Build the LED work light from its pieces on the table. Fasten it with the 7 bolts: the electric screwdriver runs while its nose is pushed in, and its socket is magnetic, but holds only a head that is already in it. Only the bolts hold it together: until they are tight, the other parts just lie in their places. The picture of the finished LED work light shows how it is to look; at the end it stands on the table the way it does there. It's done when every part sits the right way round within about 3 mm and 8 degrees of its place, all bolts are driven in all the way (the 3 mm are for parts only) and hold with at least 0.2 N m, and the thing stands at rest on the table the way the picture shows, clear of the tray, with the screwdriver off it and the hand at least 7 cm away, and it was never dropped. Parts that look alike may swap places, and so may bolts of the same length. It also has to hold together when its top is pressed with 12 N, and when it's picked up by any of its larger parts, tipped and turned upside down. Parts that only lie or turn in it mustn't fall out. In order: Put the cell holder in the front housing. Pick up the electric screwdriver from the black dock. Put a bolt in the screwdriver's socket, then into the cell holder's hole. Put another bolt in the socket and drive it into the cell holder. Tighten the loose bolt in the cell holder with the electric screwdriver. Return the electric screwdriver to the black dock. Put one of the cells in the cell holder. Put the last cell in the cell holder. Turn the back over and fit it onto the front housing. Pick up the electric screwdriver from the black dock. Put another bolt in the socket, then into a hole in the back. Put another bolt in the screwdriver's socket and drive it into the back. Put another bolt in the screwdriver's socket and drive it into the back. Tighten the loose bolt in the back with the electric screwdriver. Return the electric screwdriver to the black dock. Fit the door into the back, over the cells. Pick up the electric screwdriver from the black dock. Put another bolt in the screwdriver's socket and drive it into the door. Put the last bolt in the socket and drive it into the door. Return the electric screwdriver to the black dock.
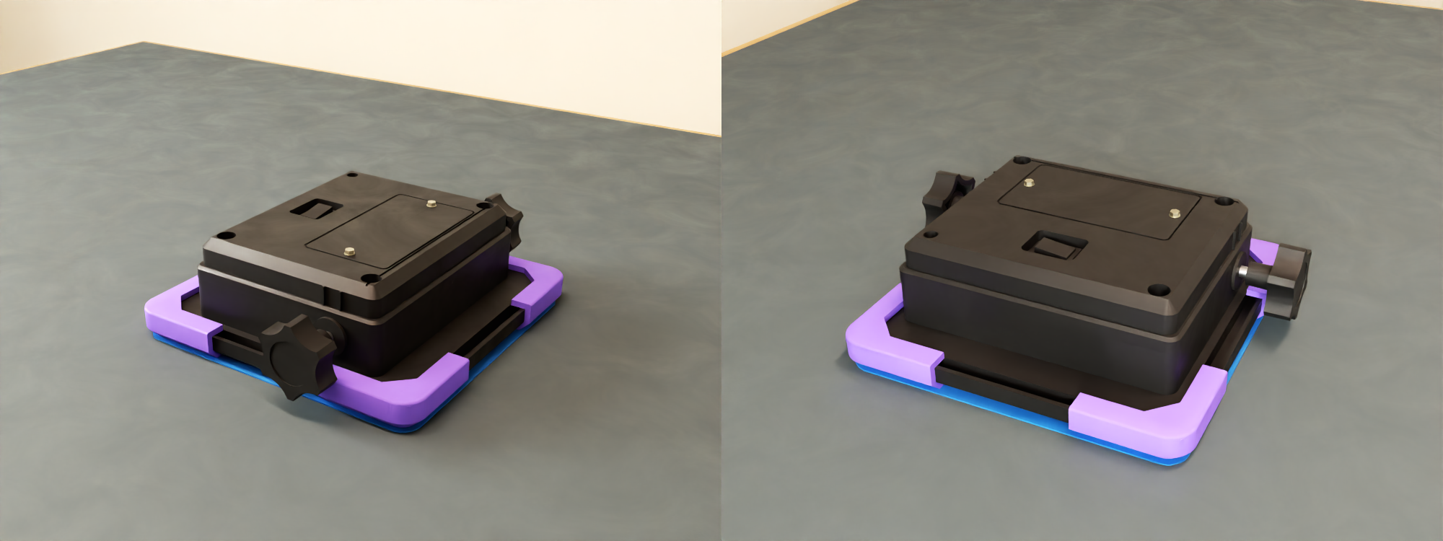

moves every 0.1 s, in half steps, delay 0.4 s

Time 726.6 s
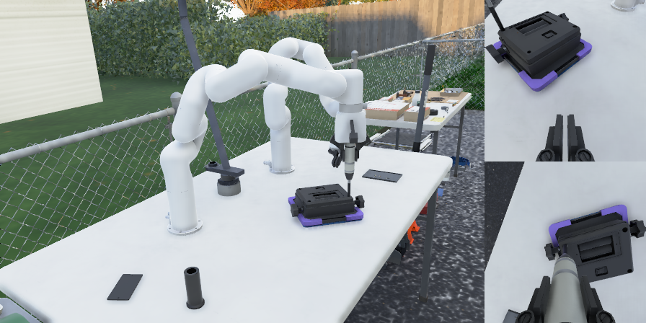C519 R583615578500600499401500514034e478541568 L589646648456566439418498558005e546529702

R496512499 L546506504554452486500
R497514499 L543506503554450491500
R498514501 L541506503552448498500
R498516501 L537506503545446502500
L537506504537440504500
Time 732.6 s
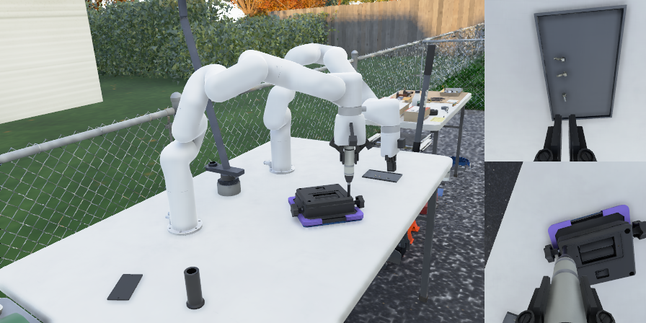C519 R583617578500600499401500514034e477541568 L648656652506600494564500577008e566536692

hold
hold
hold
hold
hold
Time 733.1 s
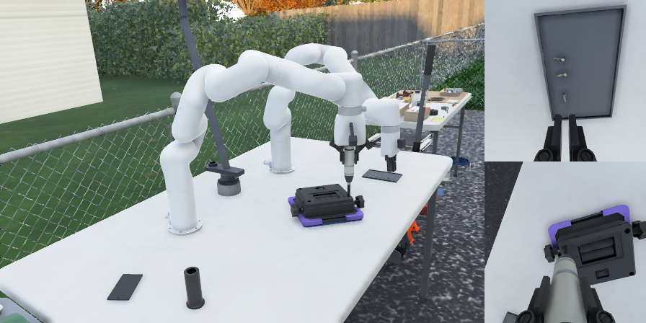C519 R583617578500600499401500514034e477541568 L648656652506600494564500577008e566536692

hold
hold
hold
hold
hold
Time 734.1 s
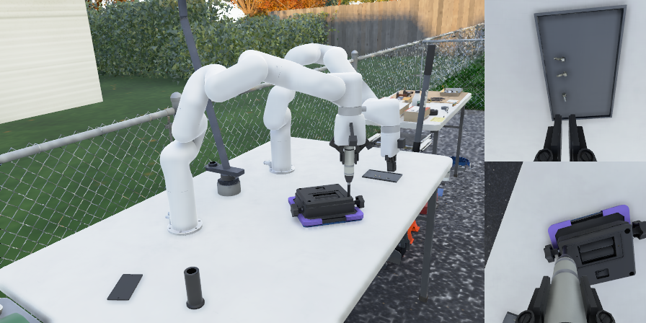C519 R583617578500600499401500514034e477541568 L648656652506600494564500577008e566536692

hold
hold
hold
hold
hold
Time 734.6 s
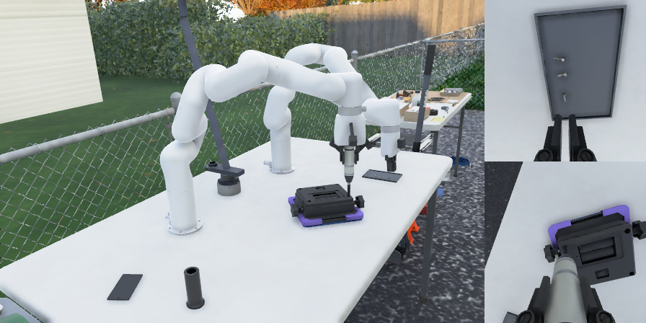C519 R583617578500600499401500514034e477541568 L648656652506600494564500577008e566536692

hold
hold
hold
hold
hold
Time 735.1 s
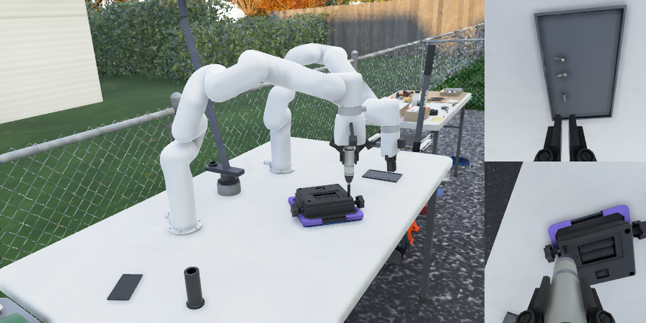C519 R583617578500600499401500514034e477541568 L648656652506600494564500577008e566536692

hold
hold
hold
hold
hold
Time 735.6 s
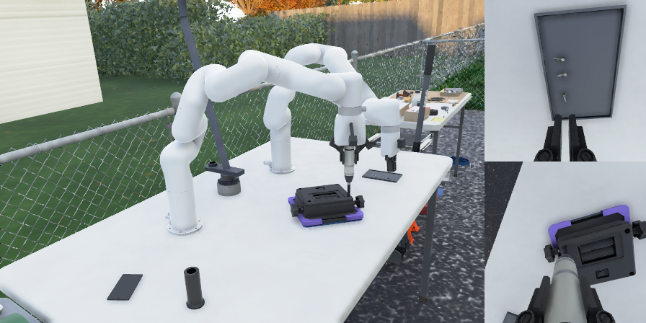C519 R583617578500600499401500514034e477541568 L648656652506600494564500577008e566536692

hold
hold
hold
hold
hold
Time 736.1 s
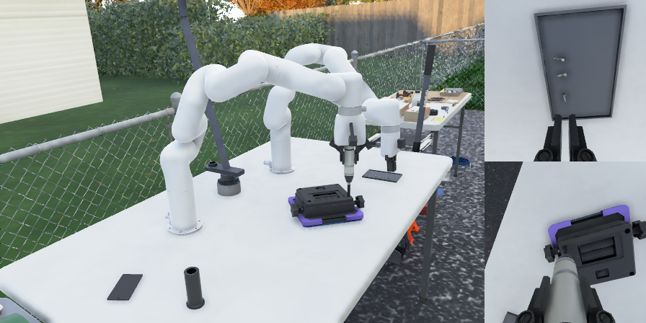C519 R583617578500600499401500514034e477541568 L648656652506600494564500577008e566536692

hold
hold
hold
hold
hold
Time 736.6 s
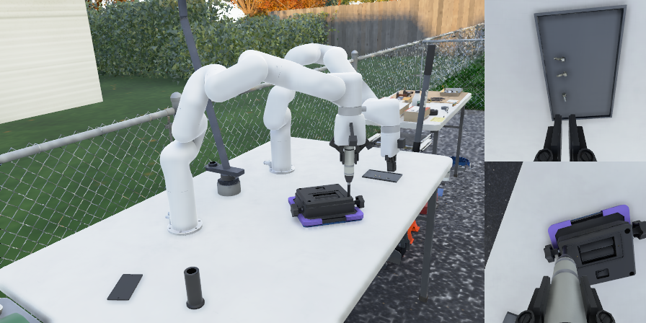C519 R583617578500600499401500514034e477541568 L648656652506600494564500577008e566536692

hold
hold
hold
hold
hold
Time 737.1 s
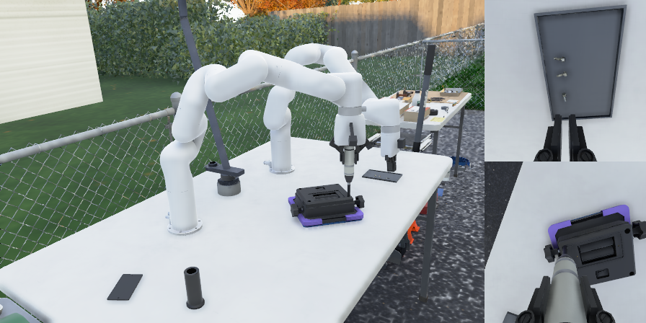C519 R583617578500600499401500514034e477541568 L648656652506600494564500577008e566536692

hold
hold
hold
hold
hold
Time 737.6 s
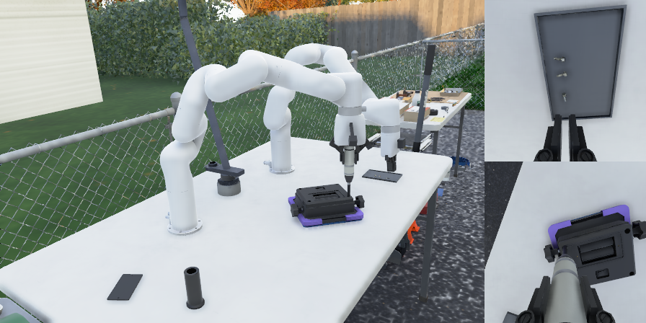C519 R583617578500600499401500514034e477541568 L648656652506600494564500577008e566536692

hold
hold
hold
hold
hold
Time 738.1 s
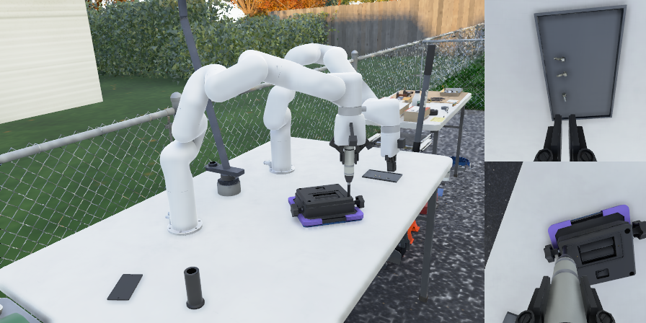C519 R583617578500600499401500514034e477541568 L648656652506600494564500577008e566536692

hold
hold
hold
hold
hold
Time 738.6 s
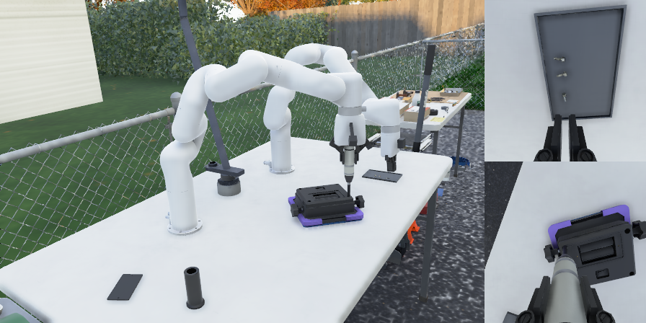C519 R583617578500600499401500514034e477541568 L648656652506600494564500577008e566536692

hold
hold
hold
hold
hold
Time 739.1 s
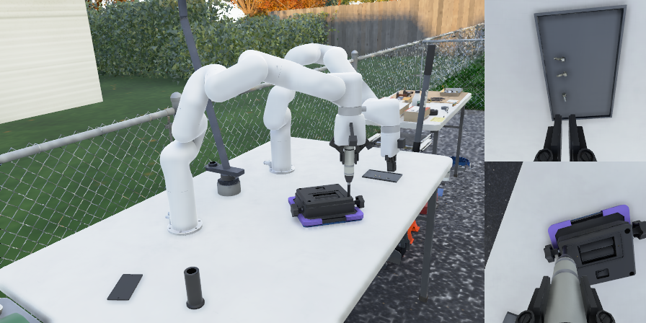C519 R583617578500600499401500514034e477541568 L648656652506600494564500577008e566536692

hold
hold
hold
hold
hold
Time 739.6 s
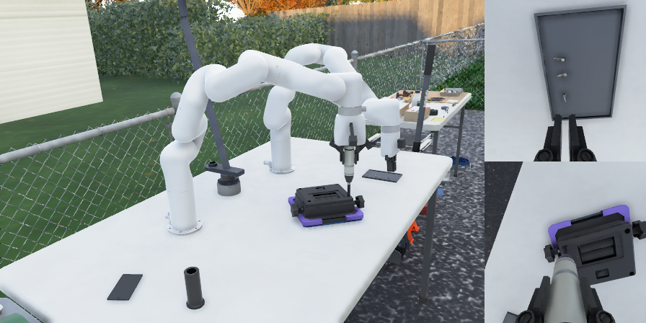C519 R583617578500600499401500514034e477541568 L648656652506600494564500577008e566536692

hold
hold
hold
hold
hold
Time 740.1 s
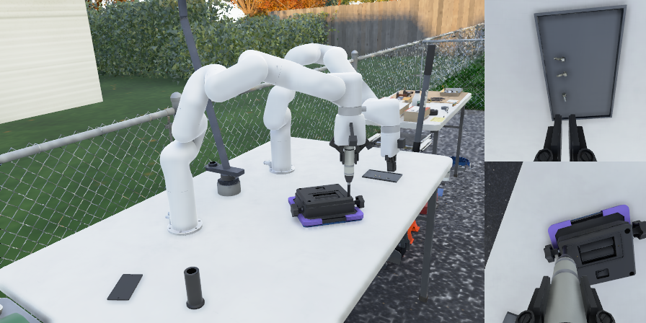C519 R583617578500600499401500514034e477541568 L648656652506600494564500577008e566536692

hold
hold
hold
hold
hold
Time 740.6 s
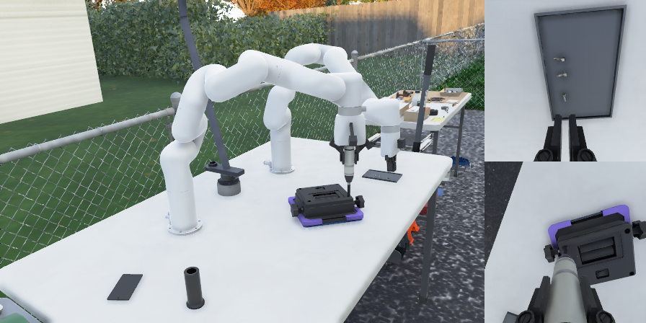C519 R583617578500600499401500514034e477541568 L648656652506600494564500577008e566536692

hold
hold
hold
hold
hold
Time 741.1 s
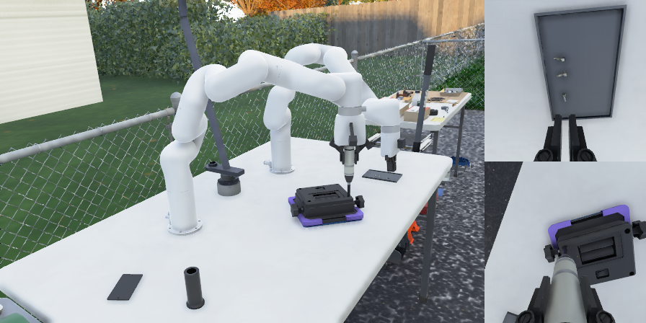C519 R583617578500600499401500514034e477541568 L648656652506600494564500577008e566536692

hold
hold
hold
hold
hold
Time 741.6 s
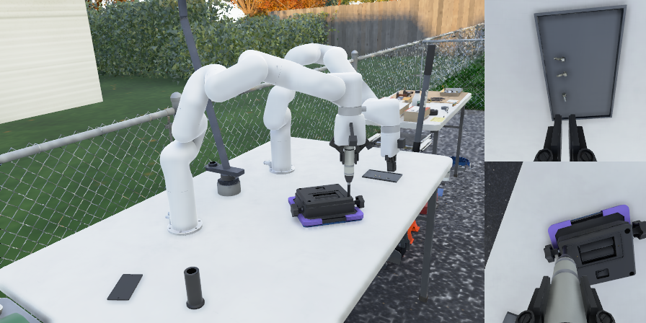C519 R583617578500600499401500514034e477541568 L648656652506600494564500577008e566536692

hold
hold
hold
L500506500500498500500
R498512501 L499512498500496500500
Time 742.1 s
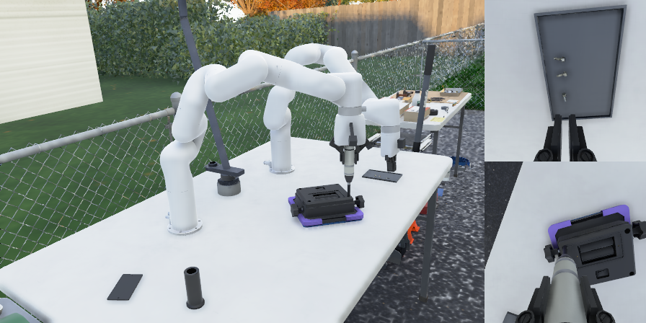C519 R583617578500600499401500514034e477541568 L648656652506600494564500577008e566536692

R498508501 L497524499500494500500
R500504500 L498532501500492500500
R500500500 L497534503502492499500e520510497
R500494500 L500526500
R501484502 L501518497
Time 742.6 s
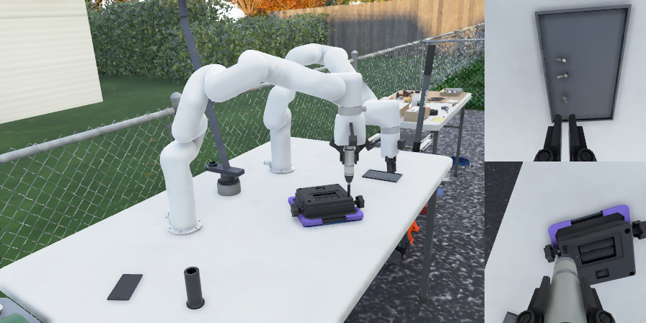C519 R583617578500600499401500514034e477541568 L648658652506600495563500578008e567537692

R501474502 L499516498
R501458502 L501508502
R502450499 L501506502
R502456499
R502462499
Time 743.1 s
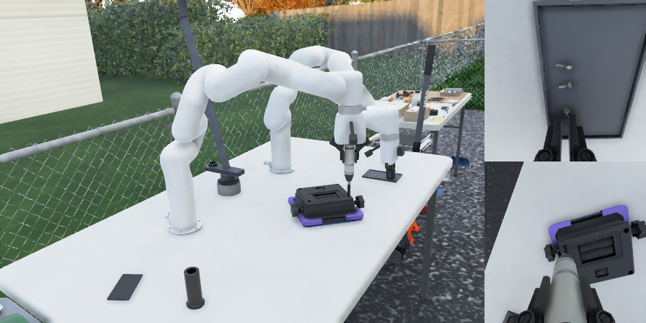C519 R583615578500600499401500514034e477541568 L648665652507600496560499580008e571539690

R501474502 L500502500
R500482500
R500492500
hold
hold
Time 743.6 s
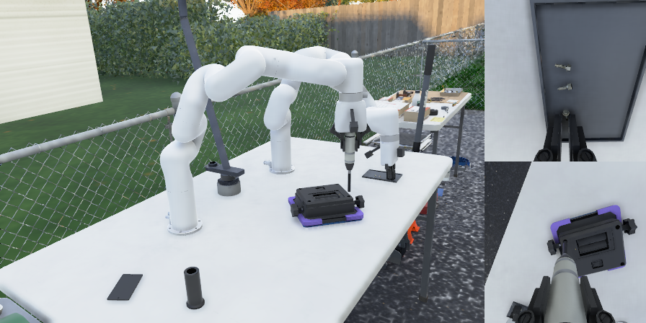C519 R583604578500600500401500514034e477541569 L648666652507600495560499580008e572539690

L500502500500500500492
hold
hold
hold
hold
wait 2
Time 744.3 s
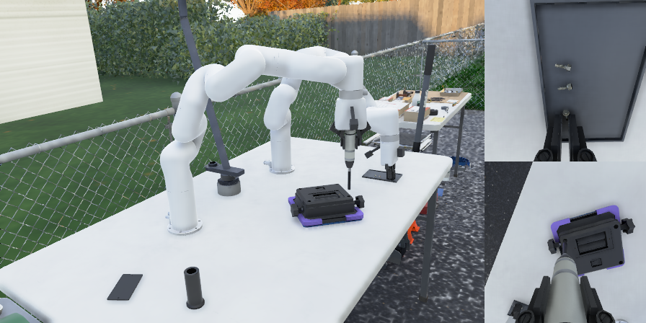C519 R583604578500600499401500514034e477541569 L648666652507600495560500580007e572539690

hold
hold
hold
hold
hold
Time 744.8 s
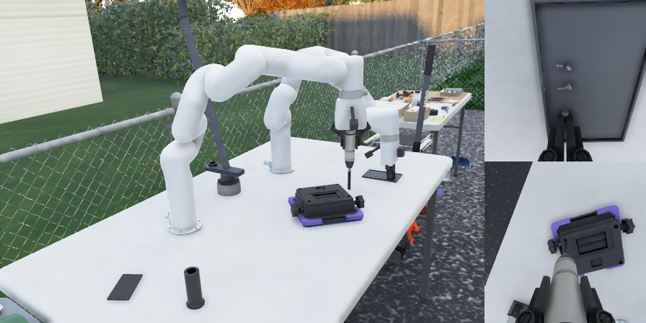C519 R583604578500600499401500514034e477541569 L648666652507600495560500580002e572539690

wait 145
R501496502 L500498500
R499496504500498500500 L500492500
R497494511500496500500 L498482501500502500500
R495492516500492500500 L498472501500508500500
R493490523500490500500 L494472502500520500500
R492490526500488500500 L492474501500534500500
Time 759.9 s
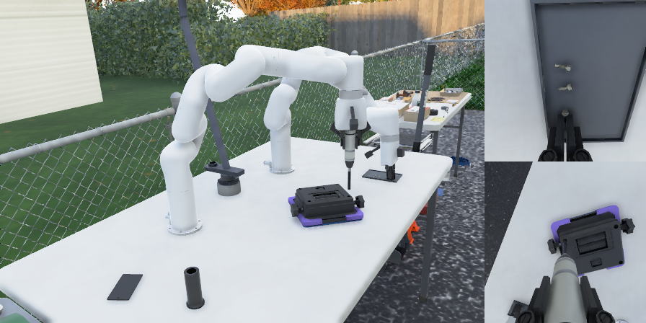C519 R584603578500600499401500514034e477541569 L648666652507600496560500580002e572539690

R492492528500486500500 L485482499499550503500
R493490530500486500500 L482488497498562501500
R492490528500488500500 L481492500500566500500
R493492530500488500500 L478494499500570500500
R492492528500488500500 L478494499500572500500
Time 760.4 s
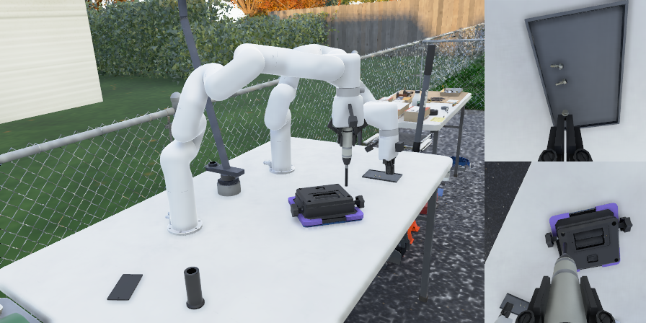C519 R582602584500600500400500504034e476540570 L646659652505600494577500564002e567536693

R493494530500486500500 L477496501501572502500
R492490528500486500500 L478492499500572500500
R493490530500486500500 L478492499500572500500
R493492530500488500500 L477496499500570500500
R495492529500488500500 L477494501500570500500
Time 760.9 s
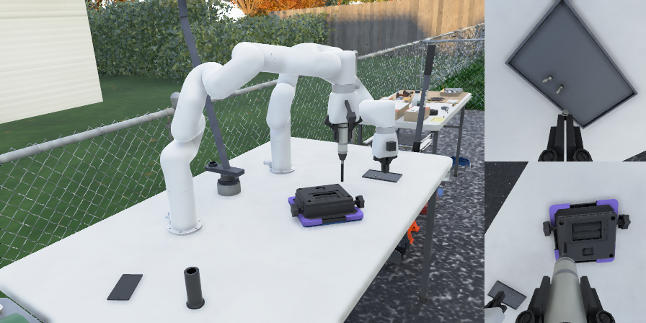C519 R580601590500600499400500494034e475540571 L641658652501600492599500514002e565535695

R493492530500486500500 L477494501500572500500
R495490529500486500500 L478494499501572502500
R494492527500488500500 L477496499501570502500
R493492530500488500500 L478494499500572500500
R493492530500488500500 L477494499500572500500
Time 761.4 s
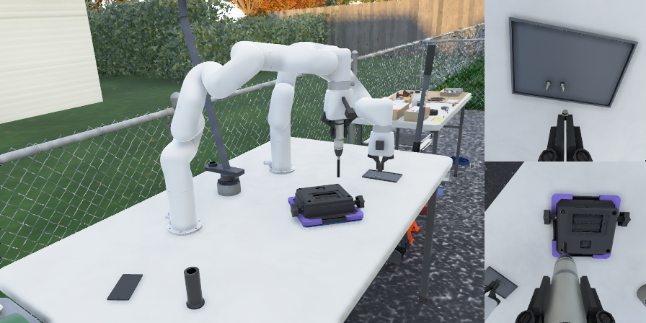C519 R578599598500600499402500482034e475539573 L635656652496600493587500451002e563534697

R493492530500486500500 L474494498500572500500
R495492529500486500500 L474494498500572500500
R496494531500486500500 L475496500501572502500
R495494529500488500500 L475494500500572500500
R493494530500488500500 L475494500500570500500
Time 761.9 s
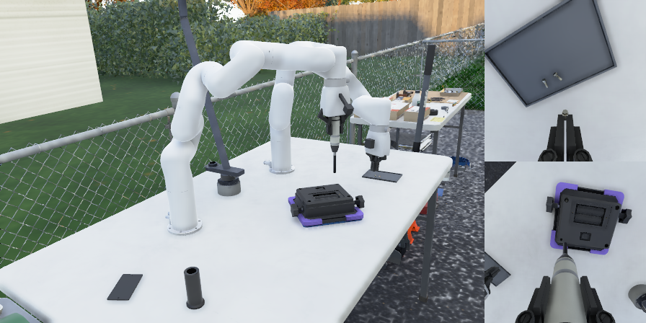C519 R577597605500600499404500471034e474539575 L629654652492600497540500408002e560533698

R491494530500486500500 L475494500500572500500
R491494530500486500500 L477492499500570500500
R492494528500488500500 L474494498500572500500
R492494528500488500500 L472494499500572500500
R495494529500486500500 L470496499497570499500
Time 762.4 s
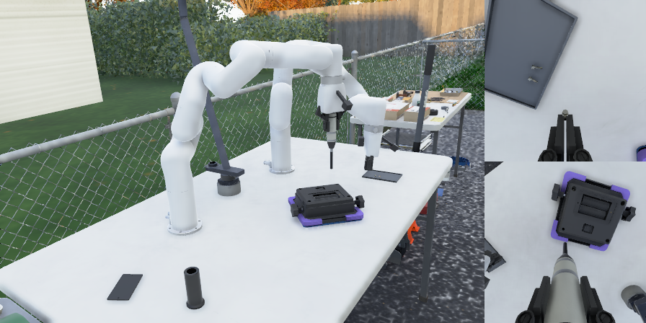C519 R575596613500600499408500460034e475540576 L623653651492600502477500403002e556531698

R494496532500486500500 L471494501494570496500
R493496530500486500500 L468496498487568494500
R492494528500488500500 L469494496478564490500
R493494530500488500500 L467494496467560490500e427496508
R493496530500486500500 L465492497460556488500
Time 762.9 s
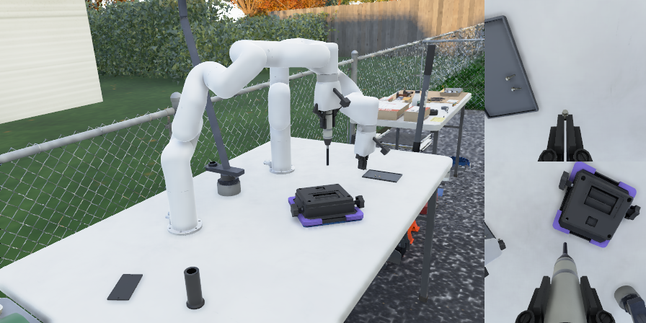C519 R573595621500600499414500449034e475540578 L616651651495600505424500435002e549530698

R493496530500486500500 L465494497454550490500
R494498527500488500500 L463494497450548496500
R492498532500488500500 L459492497448546502500
R493498530500488500500 L452490495445548506500
R493496530500488500500 L447488492444546510500
